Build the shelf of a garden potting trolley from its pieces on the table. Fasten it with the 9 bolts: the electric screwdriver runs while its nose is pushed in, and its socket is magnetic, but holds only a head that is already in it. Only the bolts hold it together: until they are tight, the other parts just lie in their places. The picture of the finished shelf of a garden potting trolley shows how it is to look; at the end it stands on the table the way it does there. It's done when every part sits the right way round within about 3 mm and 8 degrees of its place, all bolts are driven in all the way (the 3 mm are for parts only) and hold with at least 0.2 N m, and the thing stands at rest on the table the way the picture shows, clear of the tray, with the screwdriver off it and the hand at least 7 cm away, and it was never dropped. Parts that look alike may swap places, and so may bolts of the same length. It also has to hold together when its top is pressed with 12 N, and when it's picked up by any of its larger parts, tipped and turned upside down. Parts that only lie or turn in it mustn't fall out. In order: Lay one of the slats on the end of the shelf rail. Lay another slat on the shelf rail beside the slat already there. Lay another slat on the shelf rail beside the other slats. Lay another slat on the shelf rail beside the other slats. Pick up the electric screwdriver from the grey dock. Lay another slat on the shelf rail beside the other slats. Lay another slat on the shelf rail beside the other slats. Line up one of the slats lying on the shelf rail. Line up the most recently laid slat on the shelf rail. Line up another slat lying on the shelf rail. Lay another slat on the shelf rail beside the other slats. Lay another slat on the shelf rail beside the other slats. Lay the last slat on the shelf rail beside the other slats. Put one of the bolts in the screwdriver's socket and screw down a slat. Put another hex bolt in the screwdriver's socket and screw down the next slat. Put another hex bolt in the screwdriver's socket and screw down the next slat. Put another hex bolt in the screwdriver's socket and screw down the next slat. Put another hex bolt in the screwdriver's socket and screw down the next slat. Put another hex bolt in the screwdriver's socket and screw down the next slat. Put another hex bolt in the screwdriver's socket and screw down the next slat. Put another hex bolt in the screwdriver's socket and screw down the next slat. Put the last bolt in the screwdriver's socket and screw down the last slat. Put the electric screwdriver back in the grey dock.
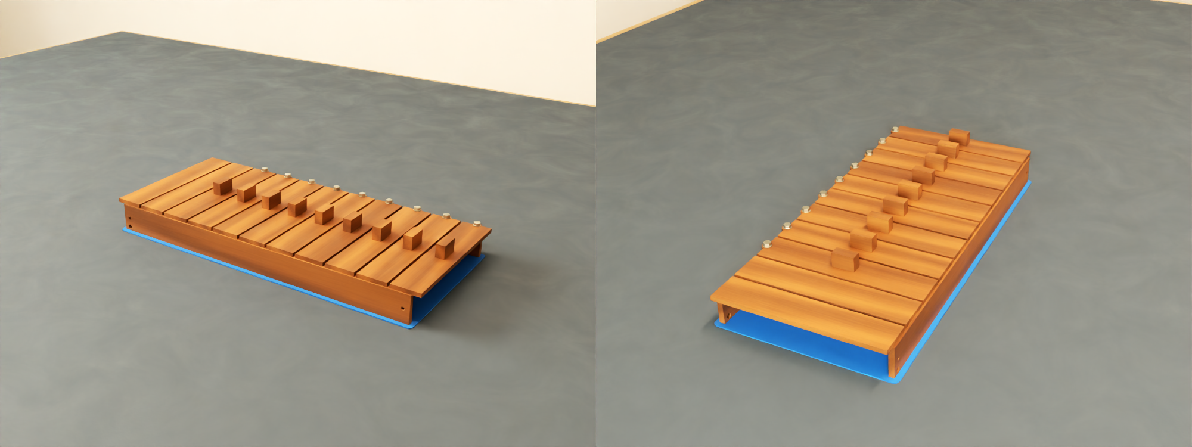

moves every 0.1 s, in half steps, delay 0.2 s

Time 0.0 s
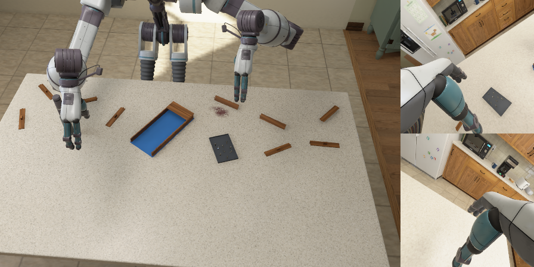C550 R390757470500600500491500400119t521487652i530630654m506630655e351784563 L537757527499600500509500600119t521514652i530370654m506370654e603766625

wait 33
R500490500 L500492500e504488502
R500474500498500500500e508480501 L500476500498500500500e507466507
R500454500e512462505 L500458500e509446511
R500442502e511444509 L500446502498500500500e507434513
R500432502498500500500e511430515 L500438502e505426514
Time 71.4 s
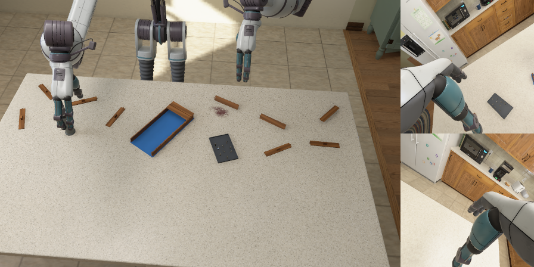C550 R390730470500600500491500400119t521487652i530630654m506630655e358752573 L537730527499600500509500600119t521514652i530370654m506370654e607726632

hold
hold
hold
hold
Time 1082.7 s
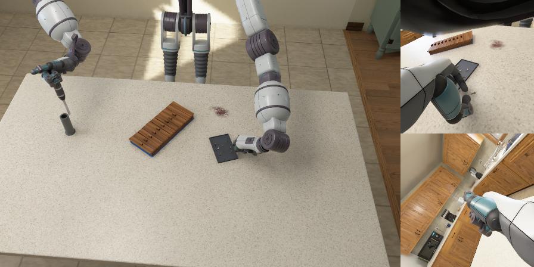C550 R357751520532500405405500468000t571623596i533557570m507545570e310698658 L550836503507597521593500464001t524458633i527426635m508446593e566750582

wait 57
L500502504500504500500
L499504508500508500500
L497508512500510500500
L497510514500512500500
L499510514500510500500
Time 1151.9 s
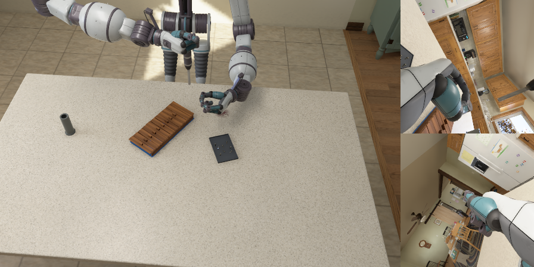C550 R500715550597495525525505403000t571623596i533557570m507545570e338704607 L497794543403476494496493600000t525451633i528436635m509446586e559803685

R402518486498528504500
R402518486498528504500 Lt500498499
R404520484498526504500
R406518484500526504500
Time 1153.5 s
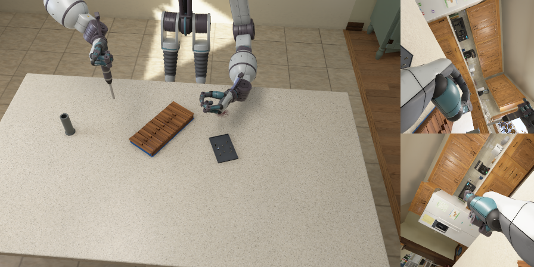C550 R417732533583499445445502417000t571623596i533557570m507545570e310693655 L497794543403476494496494600000t524451633i528436635m509446586e559803685

R406518480500530502500e495498516
R408520482500530502500
R410518482500530502500
R410518482500530504500
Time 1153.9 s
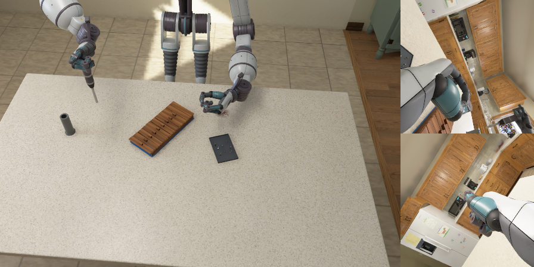C550 R395737528570500429429502430000t571623596i533557570m507545570e309694661 L497794543403476494496493600000t524451633i528436635m509446586e560803685

R408520482500530504500
R408520482500530502500e502498496
R410518480500530502500
R414518479500528502500
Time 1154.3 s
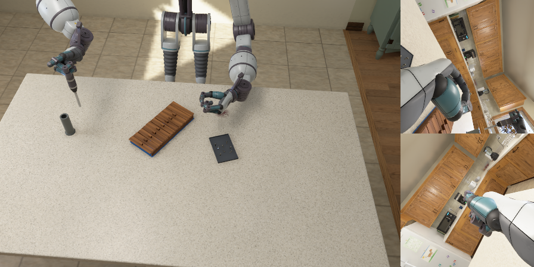C550 R374742524553501415415500447000t571623596i533557570m507545570e308695663 L497794543403476494496493600000t524451633i528436635m509446586e560803685

R430524484502522502500
R453520488500518502500
R477520494 L500498500
R496522498502504500500
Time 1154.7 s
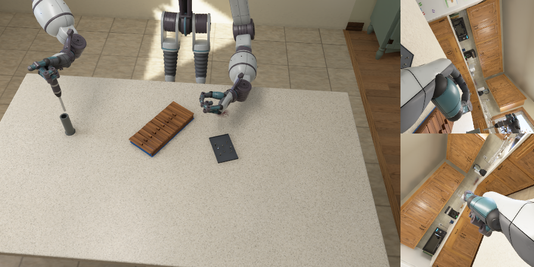C550 R355746520536501407407499464000t571623596i533557570m507545570e309695661 L497795543403476494496493600000t524451633i528436635m509446586e559803685

R504514500
hold
R500498500
hold
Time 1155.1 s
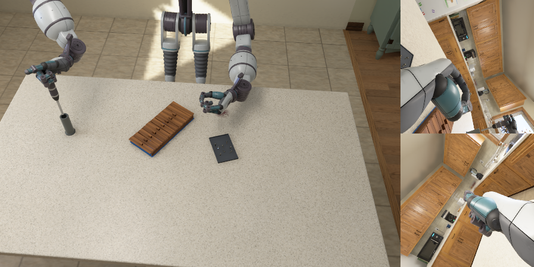C550 R352750519532500405405499468000t571623596i533557570m507545570e309697659 L497794543403476494496493600000t524451633i528436635m509446586e559803685

R500498500504500500500
hold
hold
hold
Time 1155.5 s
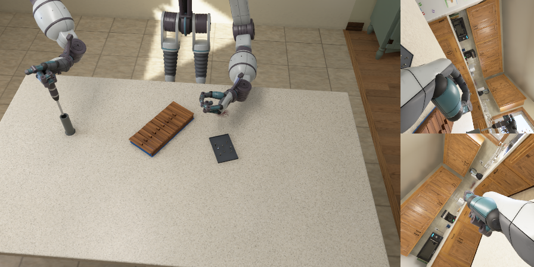C550 R352750519532501405405500468000t571623596i533557570m507545570e309697659 L497794543403476494496493600000t524451633i528436635m509446586e559803685

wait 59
R500502498
R502506496
R504514496
R502520498
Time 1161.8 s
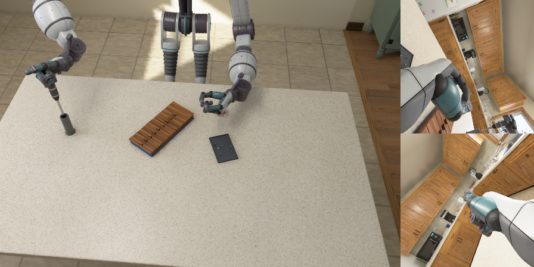C550 R352751519532501405405500468000t571623596i533557570m507545570e309697659 L497794543403476494496493600000t524451633i528436635m509446586e559803685

R500526500
R500530500e504506482
R502534500
R500538500
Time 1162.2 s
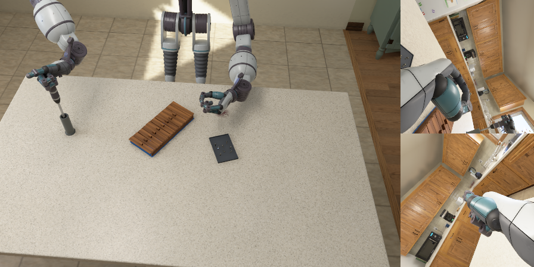C550 R352755518532501405405500468000t571623596i533557570m507545570e310699657 L497794543403476494496493600000t524451633i528436635m509446586e559803685

R500542500
R502552500
R500554500
R500550500
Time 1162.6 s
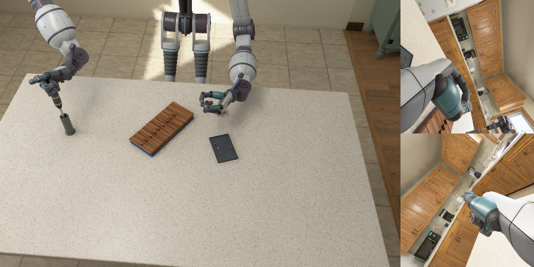C550 R352764518532501405405500468000t571623596i533557570m507545570e311701652 L497794543403476494496494600000t524451633i528436635m509446586e560803685

R500540502e510512479
R500526502
R500512500
hold
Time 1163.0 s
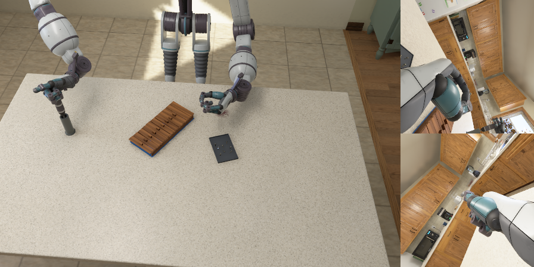C550 R352775518532501405405500468000t571623596i533557570m507545570e314706647 L497794543403476494496493600000t524451633i528436635m509446586e560803685

hold
R500498500
hold
hold
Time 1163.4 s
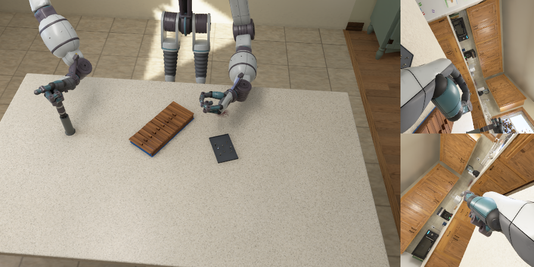C550 R352776518532501405405500468000t571623596i533557570m507545570e314706646 L497794543403476494496493600000t524451633i528436635m509446586e559803685

hold
R500502500
R500506500
R500508500
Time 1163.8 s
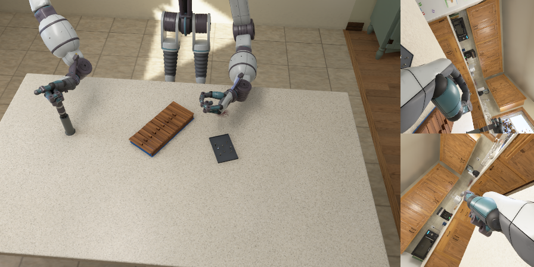C550 R352776518532501405405500468000t571623596i533557570m507545570e314706646 L497794543403476494496493600000t524451633i528436635m509446586e559803685

R500508500
R500510500
R502510500
R502510500
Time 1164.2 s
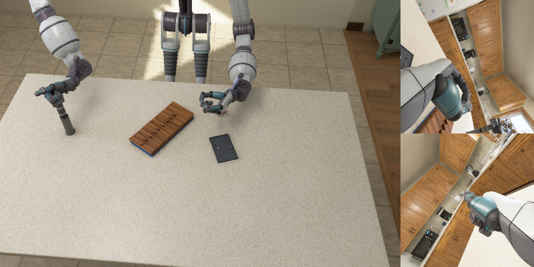C550 R352779518532501405405500468000t571623596i533557570m507545570e315707645 L497794543403476494496493600000t524451633i528436635m509446586e559803685

R500510500
R500498500
hold
hold
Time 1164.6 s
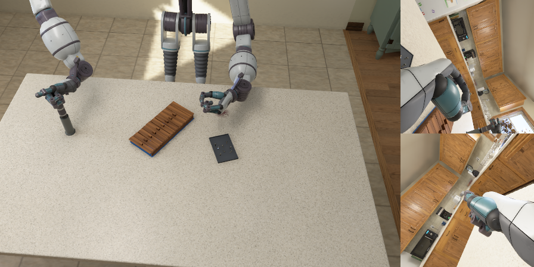C550 R352780518532502405405500468000t571623596i533557570m507545570e315708645 L497794543403476494496493600000t524451633i528436635m509446586e559803685

hold
hold
hold
hold
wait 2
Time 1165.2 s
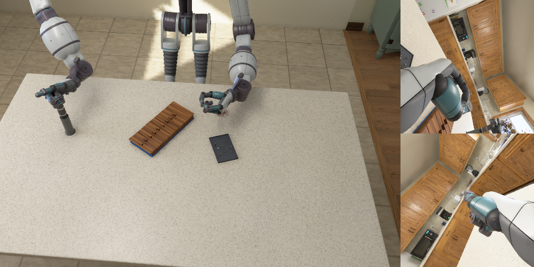C550 R352780518532501405405500468000t571623596i533557570m507545570e315708645 L497794543403476494496493600000t524451633i528436635m509446586e559803685

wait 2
R500500500500500500500t501499500i500500501m500502502
Rt505498501i499501523m500506529
Rt509496502i499522550m500530556
Rt510495502i500543553m500557560
Ri501542534m500553537
